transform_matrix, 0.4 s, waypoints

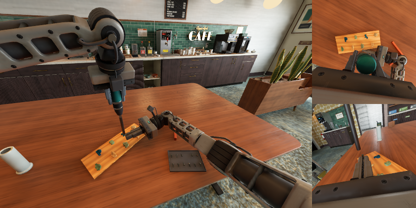R 487 43 94, -34 94 -9, 94 34 0, 2. L 483 59 283, 34 12 -93, 34 -94 0, 33. Base. Head -10 31. Camera 129 -16 460, 85 -15 -51, -18 -98 0
right matrix: -0.030 0.941 -0.338 0.487 0.087 0.339 0.937 0.043 0.996 -0.001 -0.092 0.094; gripper: 0.002
left matrix: 0.877 0.343 0.337 0.483 0.322 -0.939 0.119 0.059 0.357 0.004 -0.934 0.283; gripper: 0.033
base: 0.000 0.000 0.000
head: -0.181 0.533

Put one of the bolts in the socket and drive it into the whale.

right matrix: -0.028 0.941 -0.337 0.484 0.091 0.338 0.937 0.044 0.995 -0.005 -0.095 0.097; gripper: 0.005
left matrix: 0.877 0.343 0.337 0.483 0.322 -0.939 0.119 0.060 0.358 0.004 -0.934 0.284; gripper: 0.023
